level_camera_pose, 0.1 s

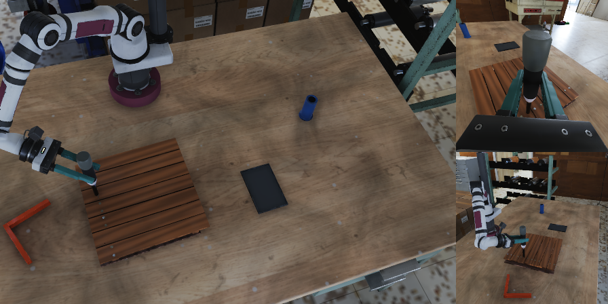R -262 1034 558, 93 31 -21, -22 0 -98, 29. Camera 1210, 7 85 52, 100 -8 0
R435758389593531479478500402029

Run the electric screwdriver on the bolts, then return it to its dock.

R435759389593531479478500403000
